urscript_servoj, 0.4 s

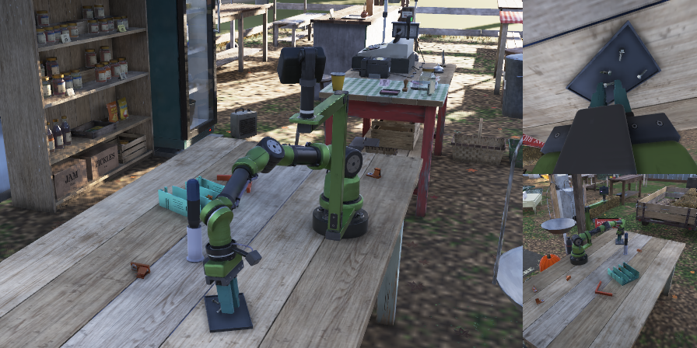R joints -56 72 53 47 -70 92 67, 128 571 26, -14 0 -99, -7 -100 1, 18. Camera -346 1702 771, 32 -89 -33, -94 -34 1
servoj([-0.9814, 1.2648, 0.9177, 0.8169, -1.2223, 1.5977, 1.1731])
rq_move(206)

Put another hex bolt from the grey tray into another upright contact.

servoj([-0.7930, 1.1171, 0.9968, 1.1058, -1.2199, 1.5828, 1.0721])
rq_move(255)
